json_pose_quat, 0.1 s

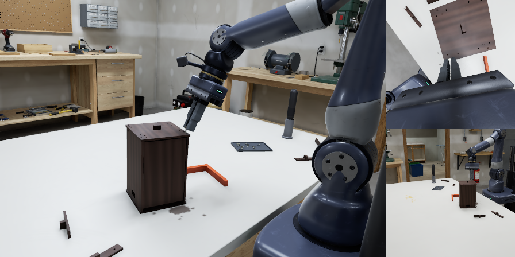R 398 125 214, 16 35 -92, 94 -33 4, 6. Base. Camera -126 683 436, 65 -71 -29, -72 -69 6
{"arm": {"position": [0.398, 0.125, 0.214], "rotation": [0.099, -0.796, -0.572, -0.171], "gripper": 0.006}, "base": [0.000, 0.000, 0.000]}

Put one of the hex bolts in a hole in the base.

{"arm": {"position": [0.398, 0.125, 0.213], "gripper": 0.000}}
